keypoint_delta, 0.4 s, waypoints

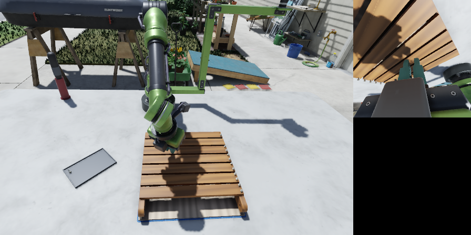R 3 453 445, 14 91 38, -88 -6 47, 11. Camera 551, 3 60 80, 100 -5 0

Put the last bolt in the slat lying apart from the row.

R442518457466474562459472539
